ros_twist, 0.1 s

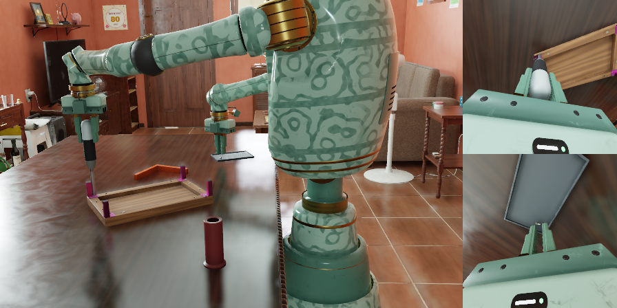R 459 -351 37, -1 1 -100, -98 22 1, 12. L 636 185 196, 1 -2 -100, -95 -30 0, 32. Base. Camera -227 1250 483, 36 -90 -26, -93 -37 -3

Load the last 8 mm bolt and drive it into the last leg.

right_twist: {linear: {x: -0.003, y: 0.011, z: 0.018}, angular: {x: 0.01, y: -0.02, z: 1.14}}
right_gripper: {position: 0.012}
left_twist: {linear: {x: 0.000, y: 0.000, z: 0.000}, angular: {x: 0.00, y: 0.00, z: 0.00}}
left_gripper: {position: 0.023}
cmd_vel: {linear: {x: 0.000, y: 0.000}, angular: {z: 0.00}}
